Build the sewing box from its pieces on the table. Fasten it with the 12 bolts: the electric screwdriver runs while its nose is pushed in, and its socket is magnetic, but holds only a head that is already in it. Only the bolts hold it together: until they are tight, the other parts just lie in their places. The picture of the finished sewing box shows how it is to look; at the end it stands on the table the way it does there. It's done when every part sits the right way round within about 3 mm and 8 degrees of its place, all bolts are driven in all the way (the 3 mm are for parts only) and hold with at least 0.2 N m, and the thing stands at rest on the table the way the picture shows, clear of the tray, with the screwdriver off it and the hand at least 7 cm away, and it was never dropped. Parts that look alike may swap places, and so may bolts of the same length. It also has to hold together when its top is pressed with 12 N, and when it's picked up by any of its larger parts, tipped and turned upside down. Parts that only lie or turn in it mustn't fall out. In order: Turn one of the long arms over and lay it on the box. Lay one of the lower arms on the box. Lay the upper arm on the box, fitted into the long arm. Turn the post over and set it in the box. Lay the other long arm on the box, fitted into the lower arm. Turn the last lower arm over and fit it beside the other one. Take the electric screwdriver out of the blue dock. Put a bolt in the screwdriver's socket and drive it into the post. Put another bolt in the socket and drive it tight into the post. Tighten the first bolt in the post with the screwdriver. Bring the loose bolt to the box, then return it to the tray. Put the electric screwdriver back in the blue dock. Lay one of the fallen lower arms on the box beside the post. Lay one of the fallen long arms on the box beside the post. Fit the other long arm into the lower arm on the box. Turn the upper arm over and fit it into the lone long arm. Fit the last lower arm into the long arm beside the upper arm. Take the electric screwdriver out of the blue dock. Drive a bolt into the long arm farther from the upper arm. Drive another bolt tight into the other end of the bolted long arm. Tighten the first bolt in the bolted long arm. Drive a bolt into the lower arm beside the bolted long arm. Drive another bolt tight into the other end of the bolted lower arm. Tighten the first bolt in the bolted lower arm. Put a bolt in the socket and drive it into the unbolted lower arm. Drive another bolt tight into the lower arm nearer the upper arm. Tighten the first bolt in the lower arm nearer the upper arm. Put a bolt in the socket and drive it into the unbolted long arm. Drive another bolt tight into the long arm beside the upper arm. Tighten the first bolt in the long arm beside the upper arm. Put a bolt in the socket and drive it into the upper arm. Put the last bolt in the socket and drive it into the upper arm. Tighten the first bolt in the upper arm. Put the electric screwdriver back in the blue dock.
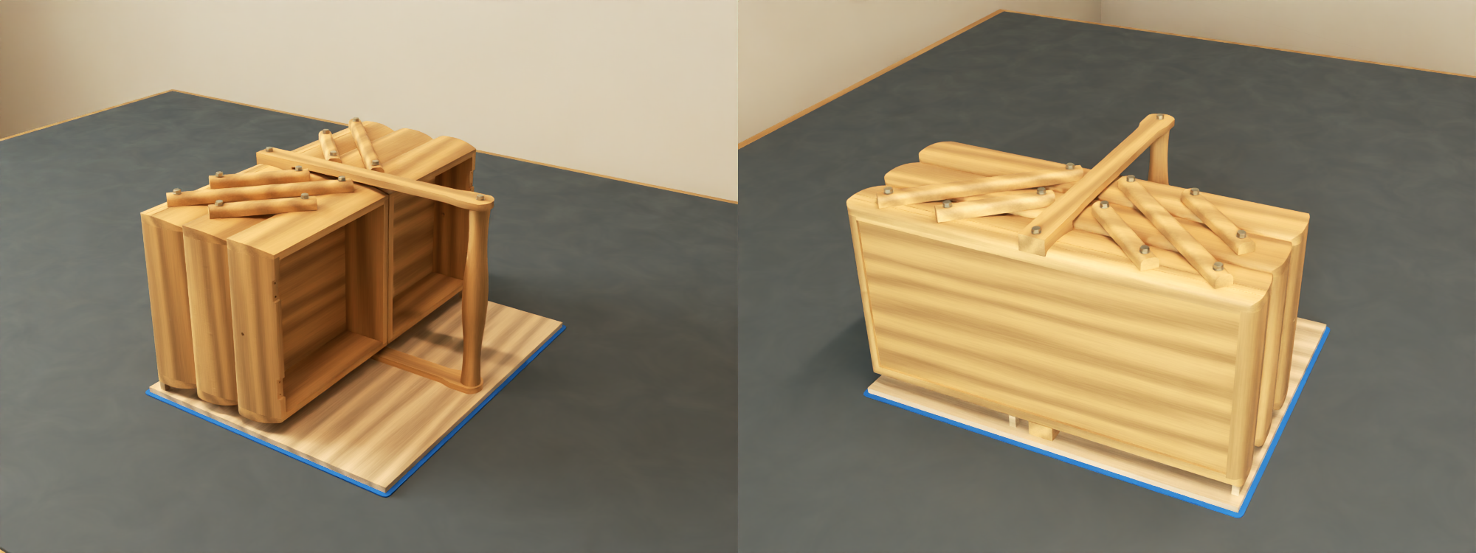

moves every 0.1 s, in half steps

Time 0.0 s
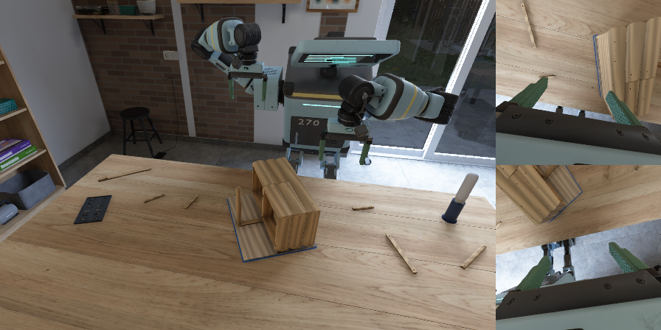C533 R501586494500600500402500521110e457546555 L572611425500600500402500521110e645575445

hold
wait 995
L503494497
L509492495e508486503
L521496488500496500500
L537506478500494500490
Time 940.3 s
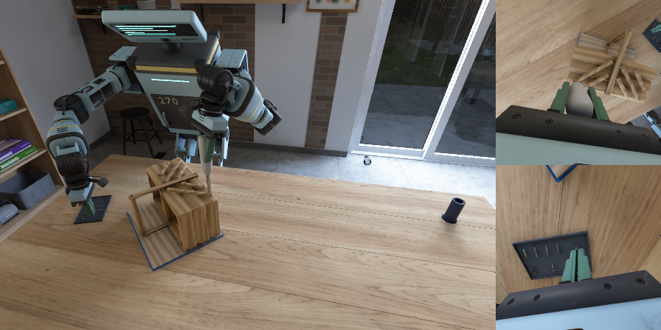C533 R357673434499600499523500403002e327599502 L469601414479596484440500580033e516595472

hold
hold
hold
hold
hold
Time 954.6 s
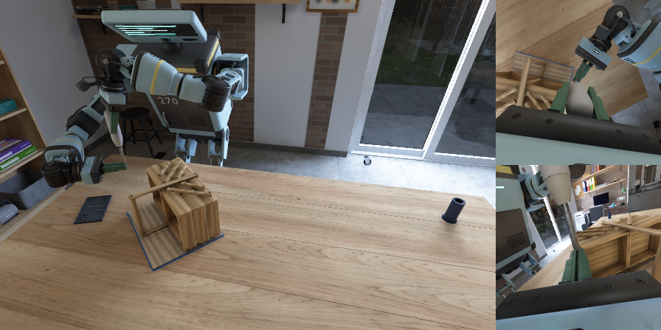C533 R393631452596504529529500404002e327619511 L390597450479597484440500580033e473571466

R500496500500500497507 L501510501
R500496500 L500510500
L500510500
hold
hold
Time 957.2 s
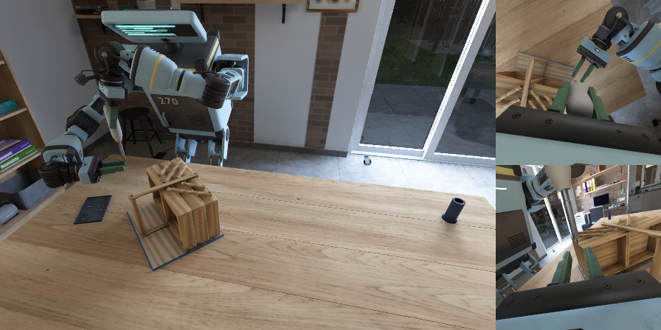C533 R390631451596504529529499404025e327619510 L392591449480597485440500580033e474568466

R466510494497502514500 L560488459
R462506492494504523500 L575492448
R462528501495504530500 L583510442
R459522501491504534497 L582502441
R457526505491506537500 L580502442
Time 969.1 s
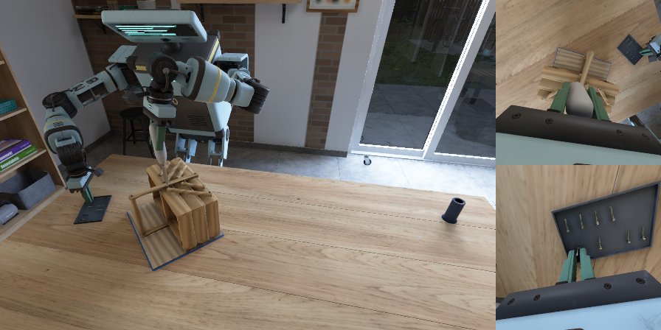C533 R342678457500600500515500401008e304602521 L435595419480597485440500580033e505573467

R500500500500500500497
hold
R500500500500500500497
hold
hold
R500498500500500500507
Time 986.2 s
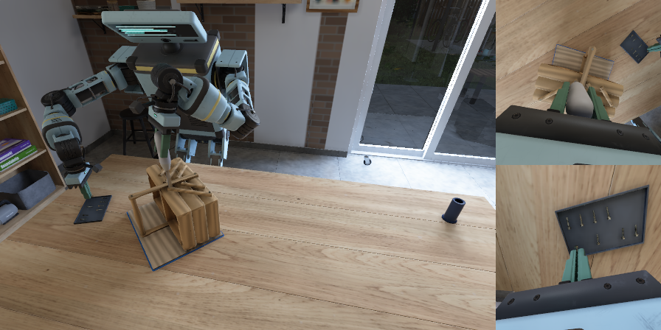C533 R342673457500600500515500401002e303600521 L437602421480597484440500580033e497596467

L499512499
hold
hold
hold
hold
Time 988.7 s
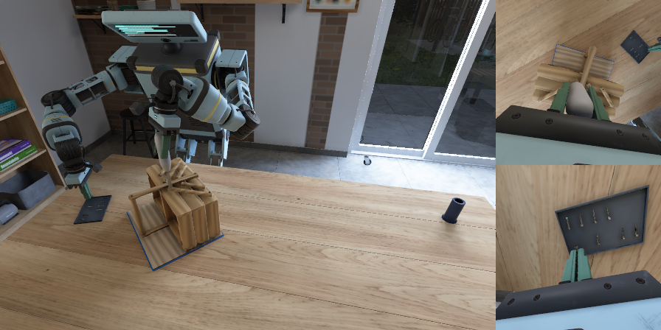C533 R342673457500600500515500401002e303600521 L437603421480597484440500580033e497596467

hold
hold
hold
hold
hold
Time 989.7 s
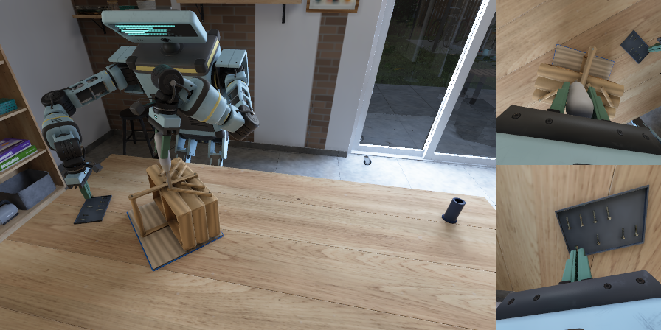C533 R342673457500600500515500401002e303600521 L437603421479597484440500580033e496597467

L499498499
L500492500e506486497
L500490500
L500488500e509482497
hold
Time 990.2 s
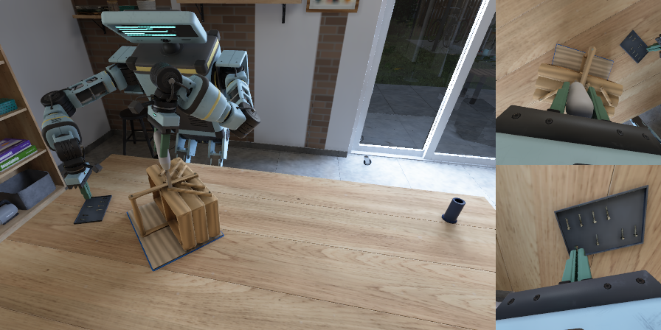C533 R342673457500600500515500401002e303600521 L436601421480597485440500580033e497594466

L500490503e508486500
hold
hold
hold
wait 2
L500498500
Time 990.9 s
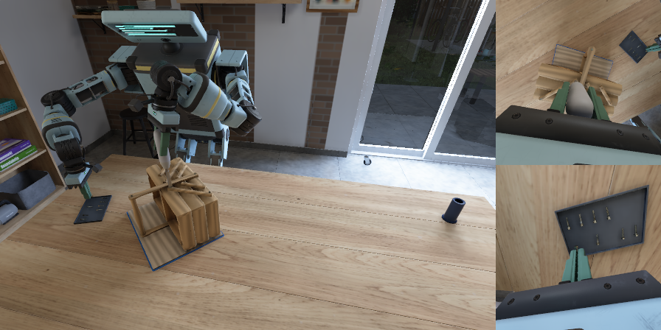C533 R342673457500600500515500401002e303600521 L436600421480597485440500580033e498593466

hold
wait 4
L500494500
L500486500e503486497
L503476500e509474497
L507468499e514462497
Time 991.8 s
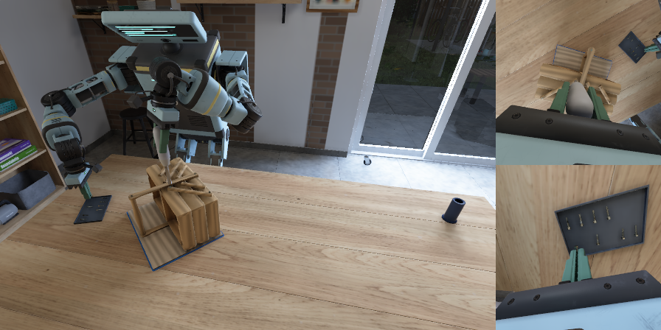C533 R342673457500600500515500401002e303600521 L437597421480597485440500580033e498590466

L523466495e527458499
L544476488e547460505
L565486481e563460511
L581494478e573460518
L585500476e573462524
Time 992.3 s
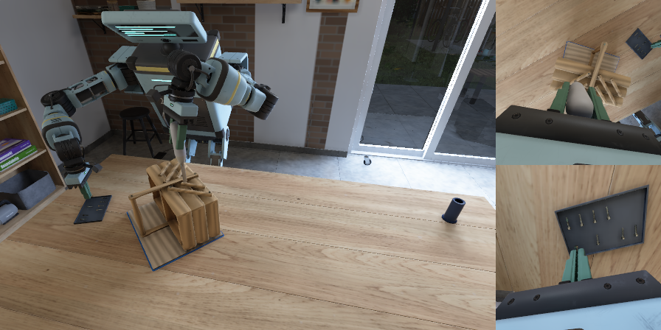C533 R342673457500600500515500401002e303600521 L452593417480597485440500580033e512579469

L585498476e565468524
L575502480
L555506486
L531506489
L513508496
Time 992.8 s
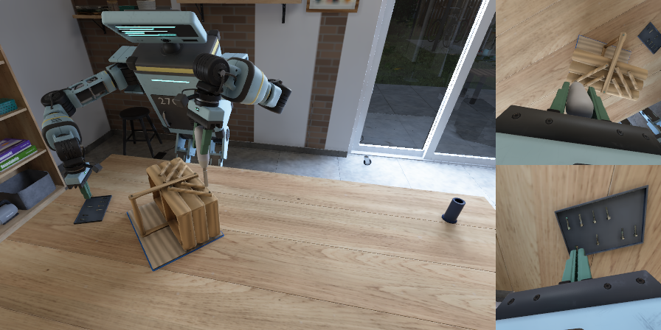C533 R342673457500600500515500401002e303600521 L468595413480597485440500580033e523576473

L501506499
L500500500
hold
hold
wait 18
L501502501
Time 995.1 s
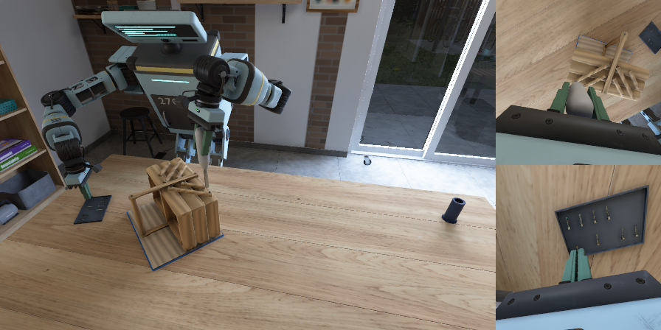C533 R342673457500600500515500401002e303600521 L468595413480597485440500580033e524577473

L506510503
L508516506
L506516503
L503516500501500499500
L500514500
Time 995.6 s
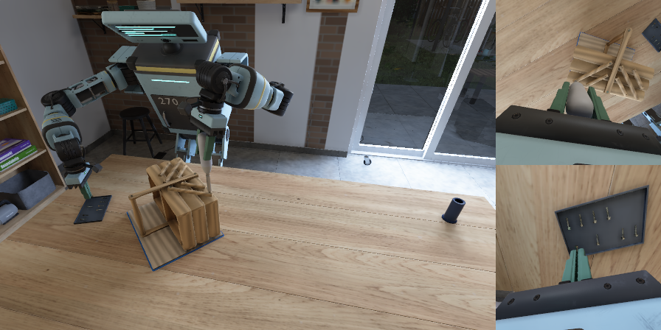C533 R342673457500600500515500401002e303600521 L469600413480597485440500580033e526579474

L497512500
L500508500
L500508500
L500510500
L500512500
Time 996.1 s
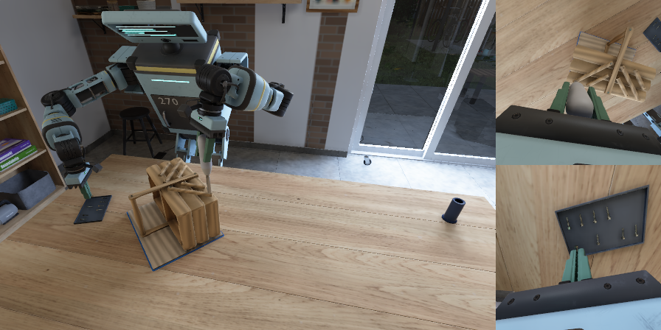C533 R342673457500600500515500401002e303600521 L469601413480597485440500580033e526580475

L500514500
hold
L500510500
hold
hold
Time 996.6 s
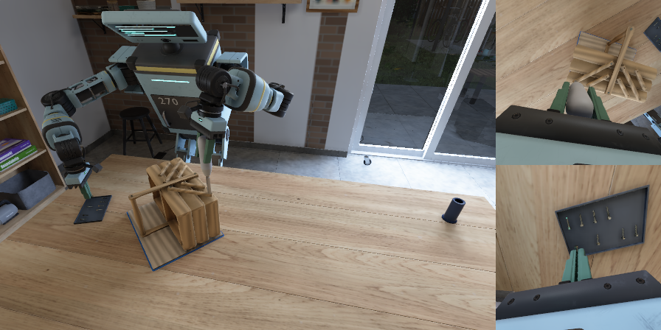C533 R342673457500600500515500401002e303600521 L469602414480597485440500580033e526580475

hold
L501510499
hold
hold
L500510500
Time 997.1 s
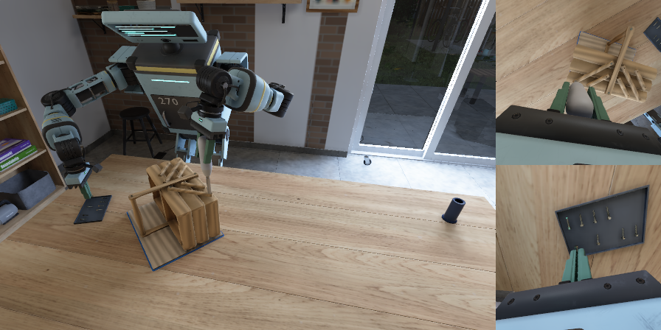C533 R342673457500600500515500401002e303600521 L469602413480597485440500580033e526580475

hold
hold
L500510500
hold
hold
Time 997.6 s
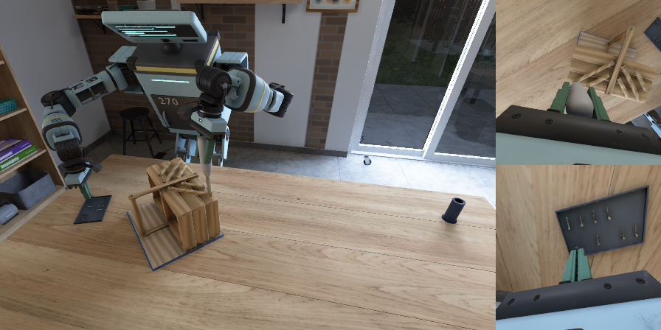C533 R342673457500600500515500401002e303600521 L469602414480597485440500580033e526580475

L500512497
hold
hold
L500510500
hold
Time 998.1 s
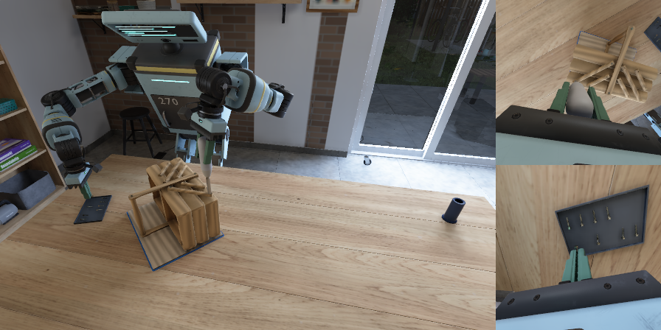C533 R342673457500600500515500401002e303600521 L469603413480597485440500580033e526580475

hold
hold
hold
hold
hold
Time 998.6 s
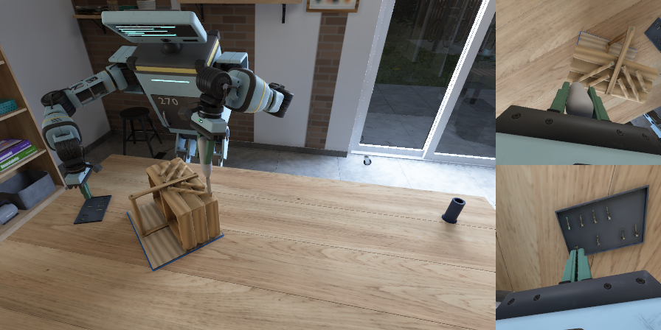C533 R342673457500600500515500401002e303600521 L469603413480597485439500579033e526581475

hold
hold
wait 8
L499508499
L500500500
L500492500
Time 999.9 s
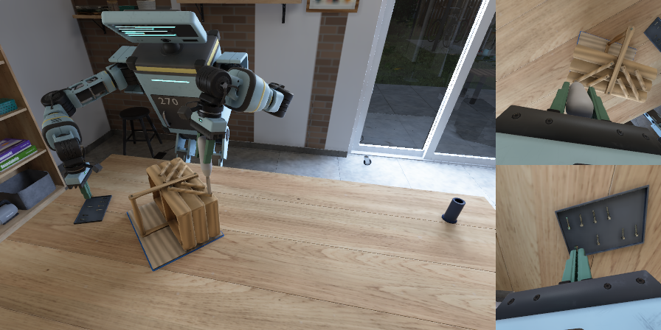C533 R342673457500600500515500401002e303600521 L469602413480597485440500580033e526580475

L500490500
L500488500
L500486500
L499490501
hold
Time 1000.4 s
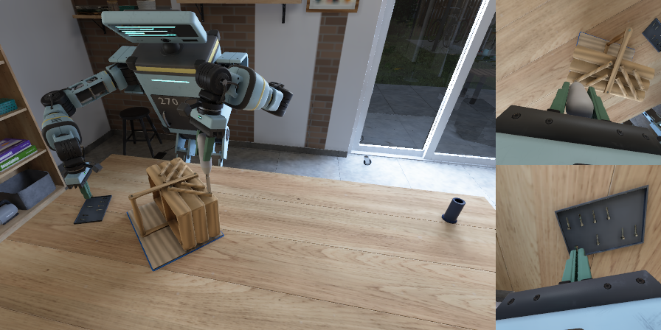C533 R342673457500600500515500401002e303600521 L469600413480597485440500580033e525579474

hold
hold
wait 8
R501498501499500499500 L501494501
R503492500499500496500 L501488501
R506484500500500492500 L499478501
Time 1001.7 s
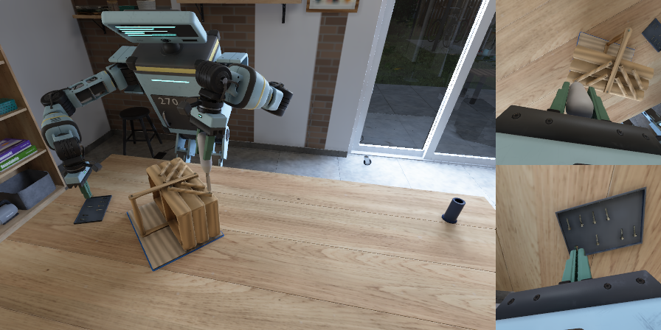C533 R343672457502600500515499401002e302600521 L469599413480597485440500580033e525579474

R513476499502500484500 L493466501e493478498
R518470499505502476500 L480464508
R526466498505502470500 L460472519
R530464496503502466500 L439482529
R531464495504504463500 L426488535
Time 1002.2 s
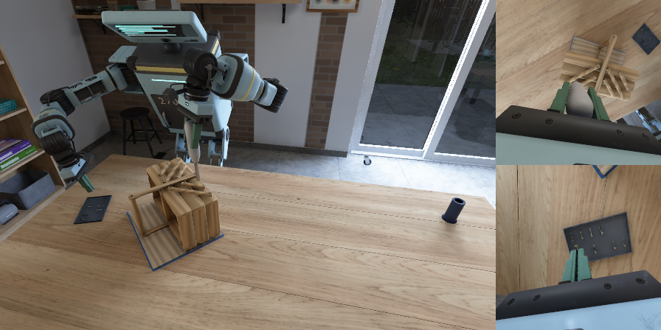C533 R350662457531595504513500401002e300600524 L456592419480597485440500580033e518575471

R534464495504504463500 L417492541
R535466494504502463500 L416494542
R538468494502502465500 L417494541e456488486
R540468492502502465500 L417492541e461472491
R541468494504502463500 L417492541
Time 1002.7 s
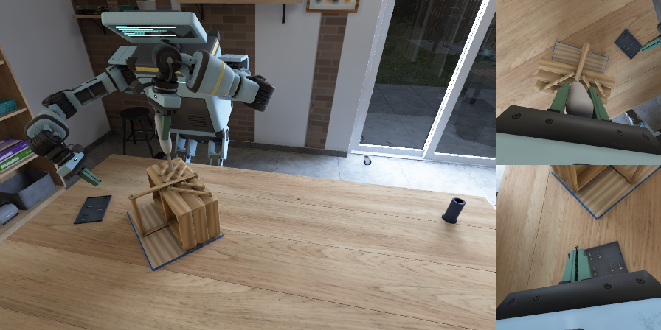C533 R359654455558582506511499401002e301603524 L435590428481597485440500580033e509572468

R543468492504504463500 L416492542e448480492
R543472492502504465500 L416494539
R541472491502502465500 L417492538
R541476494502502465500 L416496539
R544472494502502465500 L416492539
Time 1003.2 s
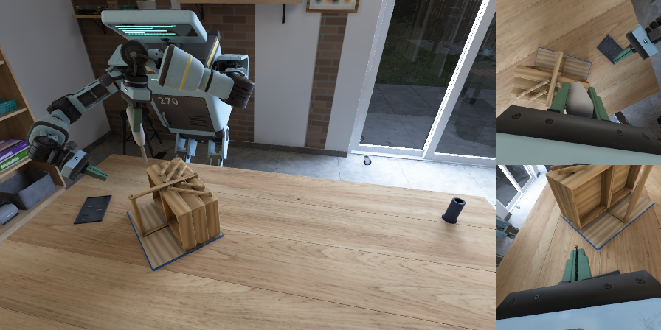C533 R371646453581558506508500400002e304609524 L412589439480597485440500580033e492568465

R543474495502502465500 L416494539e431484503
R543474495502504465500 L416494539
R541472494501504463500 L421496537
R541472494501502463500 L431498533
R541472494502502465500 L450502523
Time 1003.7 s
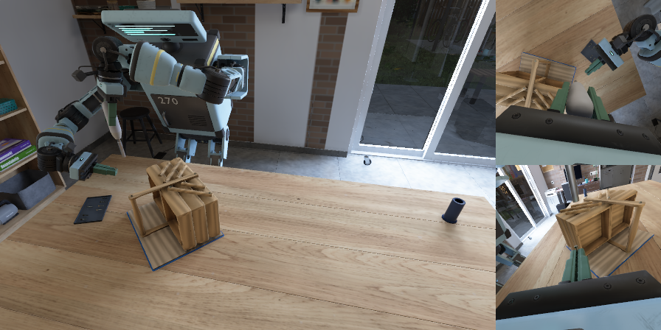C533 R383638452596527505506500400002e310617523 L390589448480597485440500580033e473565467

R540472495501502466500 L474504514
R538472497501502469500 L491504505
R534476498500502475500
R530482499500502483500
R521486499500502492500
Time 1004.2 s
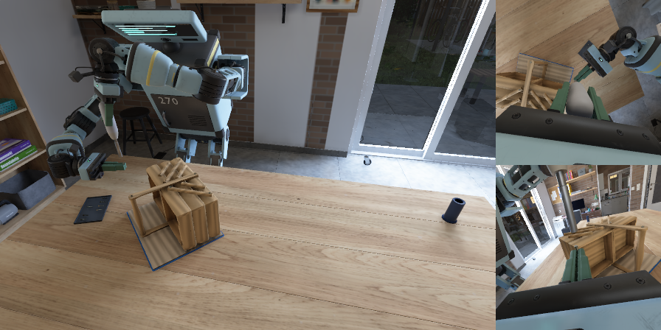C533 R392632451600504504504500400002e316624523 L388589449480597485440500580033e470565467

R511492500
R504498501500500497500
R501500501
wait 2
R500500500
hold
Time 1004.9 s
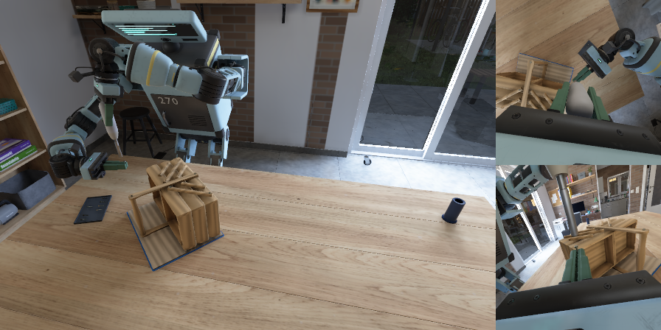C533 R393631451600503504504500400002e316625523 L388589449480597485440500580033e470565467

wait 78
L501500501
L507510504
L510518504
L508520503
L503518500e509504497
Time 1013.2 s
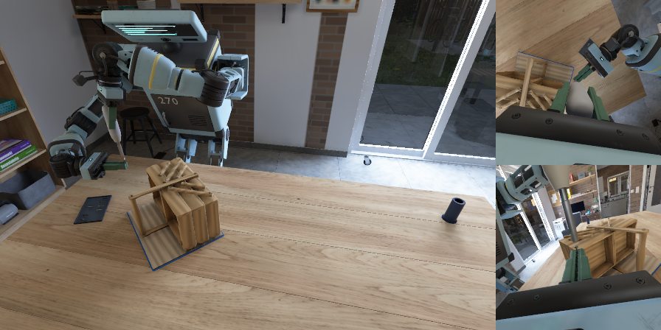C533 R393631451600503504504500400002e316625523 L390593450480597485440500580033e472567467

L500518500
L500514500
L500512500
L500514500
L500514500
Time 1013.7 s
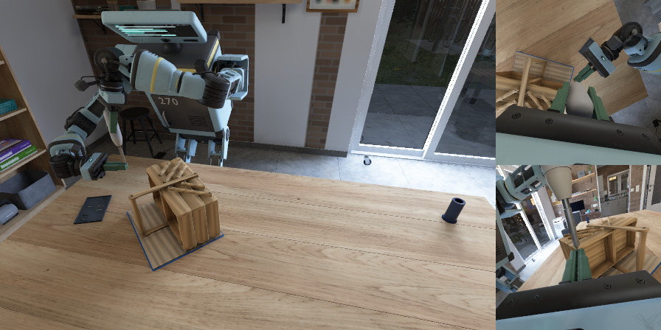C533 R393632451600504503503500400002e316625523 L390596450480597485440500580033e473569466

L500514500
L501512501
L503512500
L501512499
L500512500
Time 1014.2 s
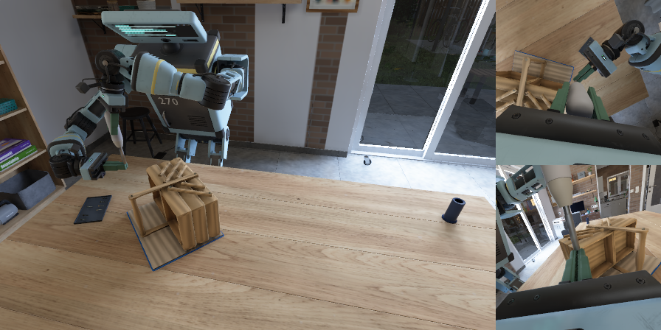C533 R393631451600503503503500400002e316625523 L390598450480597485440500580033e473570466

hold
hold
hold
hold
hold
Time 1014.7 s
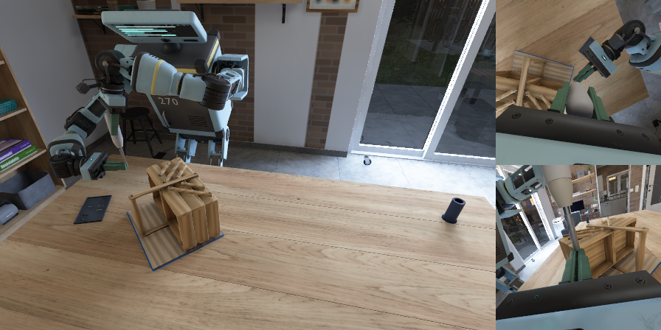C533 R393632451600504503503500400002e316625523 L390598450480597485439500580033e473570466

hold
hold
hold
hold
hold
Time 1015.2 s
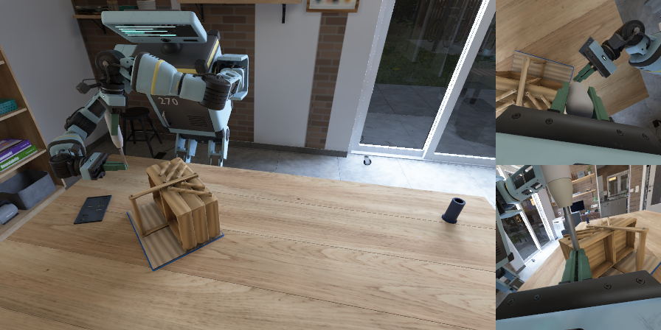C533 R393632451600503503503500400002e316625523 L390598450480597485439500580033e473570466

L499502499
L500496500
R500496500500498500507 L500498500
R500498500500500500523
hold
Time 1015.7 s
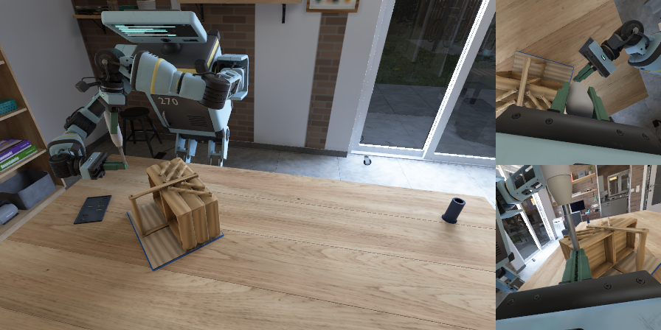C533 R393631451600503504504500400002e316625523 L390597450480597485440500580033e473569466

hold
hold
hold
hold
hold
